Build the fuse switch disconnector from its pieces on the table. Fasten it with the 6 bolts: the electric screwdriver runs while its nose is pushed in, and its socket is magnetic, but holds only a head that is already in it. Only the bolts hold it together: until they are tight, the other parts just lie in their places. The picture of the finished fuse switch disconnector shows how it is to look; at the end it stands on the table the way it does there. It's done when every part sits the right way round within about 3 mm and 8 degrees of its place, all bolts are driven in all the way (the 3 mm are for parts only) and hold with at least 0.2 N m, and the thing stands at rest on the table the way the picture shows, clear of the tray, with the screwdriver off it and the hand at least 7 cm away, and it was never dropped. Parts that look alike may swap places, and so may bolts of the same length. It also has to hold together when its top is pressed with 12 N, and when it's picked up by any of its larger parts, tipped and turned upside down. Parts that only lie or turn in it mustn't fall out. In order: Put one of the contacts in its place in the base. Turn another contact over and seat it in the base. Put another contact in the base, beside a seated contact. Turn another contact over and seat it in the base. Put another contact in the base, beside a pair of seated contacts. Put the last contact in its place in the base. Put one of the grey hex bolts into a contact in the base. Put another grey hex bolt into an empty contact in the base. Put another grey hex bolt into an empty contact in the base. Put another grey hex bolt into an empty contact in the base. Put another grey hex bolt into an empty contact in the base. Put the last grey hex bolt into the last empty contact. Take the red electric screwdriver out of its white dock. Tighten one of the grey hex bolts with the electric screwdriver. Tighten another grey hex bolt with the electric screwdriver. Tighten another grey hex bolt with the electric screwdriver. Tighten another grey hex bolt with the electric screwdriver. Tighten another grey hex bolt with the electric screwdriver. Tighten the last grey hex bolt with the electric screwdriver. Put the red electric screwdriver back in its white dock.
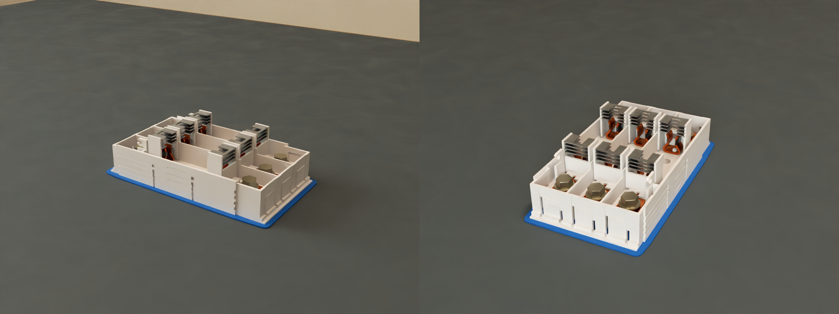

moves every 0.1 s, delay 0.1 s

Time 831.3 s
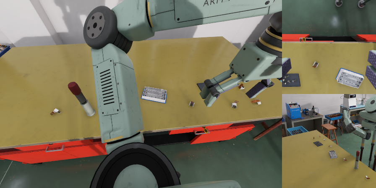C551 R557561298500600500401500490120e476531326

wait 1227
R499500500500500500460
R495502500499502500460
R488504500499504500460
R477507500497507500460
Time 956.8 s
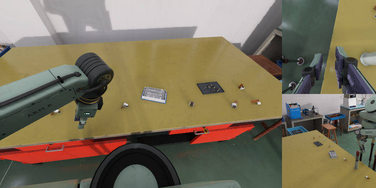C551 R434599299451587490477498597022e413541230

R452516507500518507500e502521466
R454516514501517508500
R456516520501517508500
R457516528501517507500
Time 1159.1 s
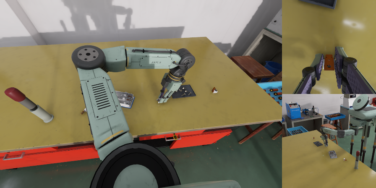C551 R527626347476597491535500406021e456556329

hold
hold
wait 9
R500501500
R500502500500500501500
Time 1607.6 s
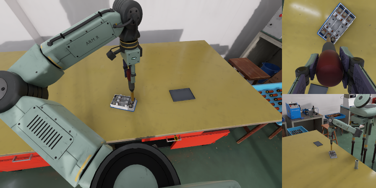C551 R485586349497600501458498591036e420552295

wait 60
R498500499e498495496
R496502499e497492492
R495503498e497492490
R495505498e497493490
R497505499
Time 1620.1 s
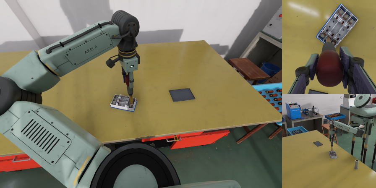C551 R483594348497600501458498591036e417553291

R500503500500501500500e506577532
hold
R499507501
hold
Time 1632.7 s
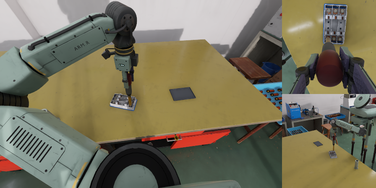C551 R482587342498600502520498598036e416548285

R500502500
R500502500
R500502500
R500501499
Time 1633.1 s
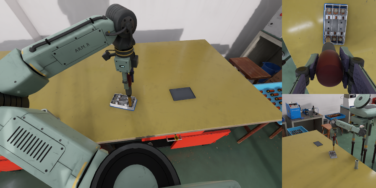C551 R482589342498600502520498598036e415549285

R500501499
hold
R500499500
hold
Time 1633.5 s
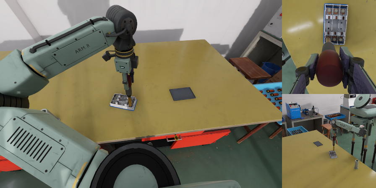C551 R482589342498600503520498598036e415549284

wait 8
R500501500
R500503500
R500505500
hold
hold
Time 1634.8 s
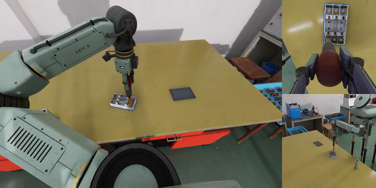C551 R482590342498600503520498598036e415550285

R500503500
R500504500
hold
R499504500
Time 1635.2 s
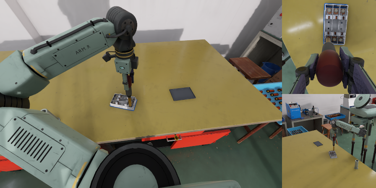C551 R482590342498600503520498598036e415550285

hold
R500504500
R500504500
R500504500
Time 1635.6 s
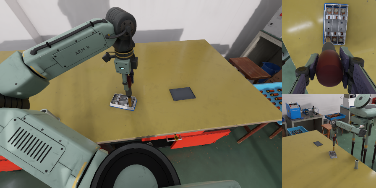C551 R482590342498600503520498598036e415550285

hold
R500504500
hold
R500504500
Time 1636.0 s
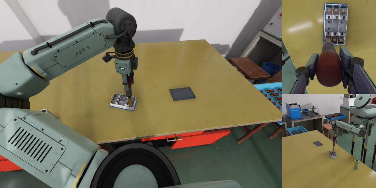C551 R482591342498600503520498598036e415550285

R500504500
R500504500
R500504500
R500504500
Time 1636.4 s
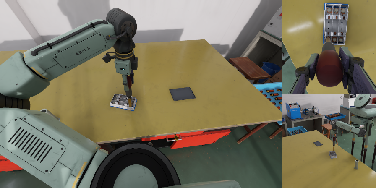C551 R482591342498600503520498598036e415550285

R500504500
R500504500
R500504500
R500504500
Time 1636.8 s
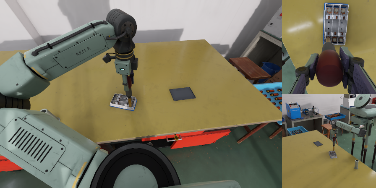C551 R481591342498600503520498598036e415551285

R500504500
hold
R500504500
hold
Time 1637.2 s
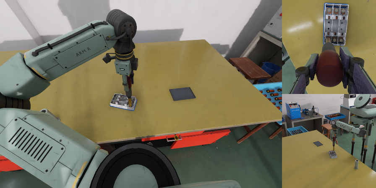C551 R481591342498600503519498598036e415551285

hold
hold
Re505581540
hold
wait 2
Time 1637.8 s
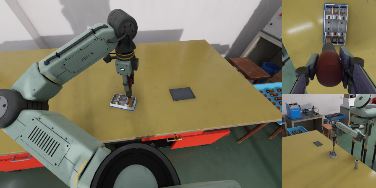C551 R482592342497600503519498598036e416570295

hold
hold
hold
hold
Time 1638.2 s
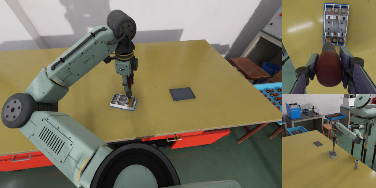C551 R481592342498600503519498598036e416571295

hold
hold
hold
hold
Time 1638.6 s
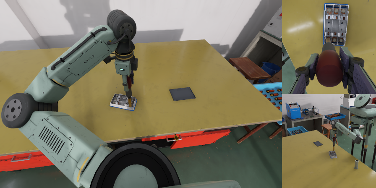C551 R481592342498600503519498598036e416571295

hold
R501499500e499494498
R501491500e499481495
R499480500e498465488
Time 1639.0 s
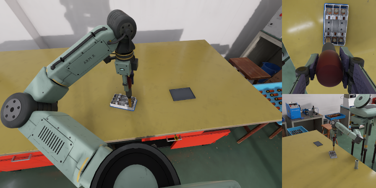C551 R482591342497600502520498598036e416568294

R494468498e498455480
R482464494e496451468
R468474491e492456452
R457485490e491466445
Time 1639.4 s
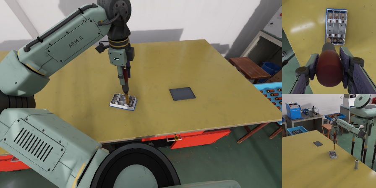C551 R475579340498600502520498598036e414549281

R451488488e491479449
R451488488e494485453
R450489488e496492459
R449489488e497498465
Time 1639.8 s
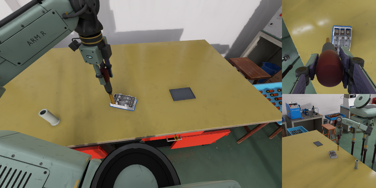C551 R454574336498600502520498598036e411543261

R450489489e500494466
R451490490e501493470
R450490490
R450491490e499502482
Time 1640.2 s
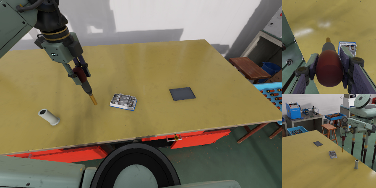C551 R434570331498600503520498598036e410542250

R449491490e505491479
R451490489e506489481
R451489489
R450490489e500501493
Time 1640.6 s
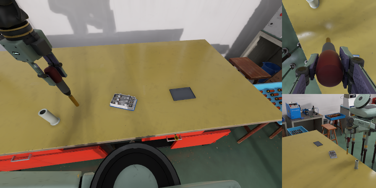C551 R413566327498600503520498598036e411540242

R451490489
R454492489e500500498
R457497490
R460502492
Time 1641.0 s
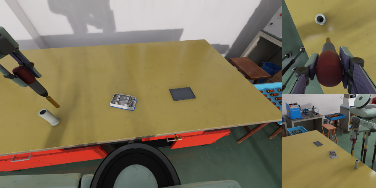C551 R394564323498600502520498598036e411541241

R463503493e499503501
R470503494
R477501495
R487501498
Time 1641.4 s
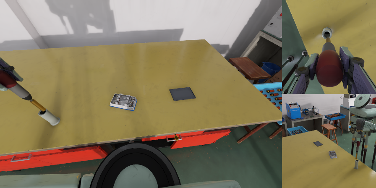C551 R382565320498600502520498598036e410542242

R494500499
hold
hold
hold
hold
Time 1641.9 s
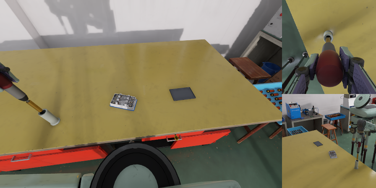C551 R379566320498600502520498598036e410543242

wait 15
R500500500
R500503500
R500508501
R500514501e501500495
R500520501e503496491
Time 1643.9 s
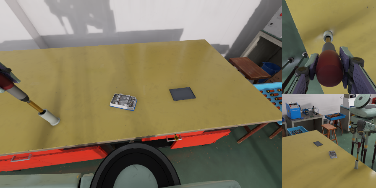C551 R379568320498600502520498598036e410544241

R500524499
R500526499e498508491
R499528499
R499527499
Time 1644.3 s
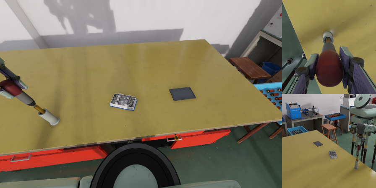C551 R379579320497600502520498598036e410546238

R500527500
R501521500e498510495
R500515499
R500507499
